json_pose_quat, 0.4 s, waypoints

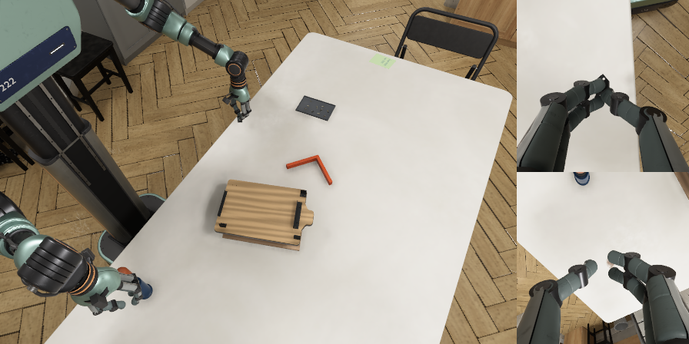R 533 -281 326, 14 7 -99, 44 89 13, 12, tips 0 -15 146, 12 14 146, -12 14 147. L 305 492 70, 2 -12 -99, -98 21 -5, 0, tips 0 6 145, 12 -6 146, -12 -5 146. Base. Camera 909 -266 1088, -32 45 -83, 85 52 -5
{"right": {"position": [0.533, -0.281, 0.326], "rotation": [0.061, 0.229, 0.970, 0.052], "gripper": 0.012, "thumb": [0.000, -0.015, 0.146], "index": [0.012, 0.014, 0.146], "middle": [-0.012, 0.014, 0.147]}, "left": {"position": [0.305, 0.492, 0.070], "rotation": [0.030, 0.628, -0.776, 0.054], "gripper": 0.000, "thumb": [0.000, 0.006, 0.145], "index": [0.012, -0.006, 0.146], "middle": [-0.012, -0.005, 0.146]}, "base": [0.000, 0.000, 0.000]}

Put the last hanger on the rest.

{"right": {"rotation": [0.060, 0.229, 0.970, 0.053], "thumb": [0.000, -0.016, 0.146], "index": [0.012, 0.013, 0.146]}, "left": {"position": [0.373, 0.358, 0.085], "rotation": [0.054, 0.575, -0.814, 0.059], "thumb": [0.000, 0.004, 0.144], "index": [0.012, -0.004, 0.146]}}
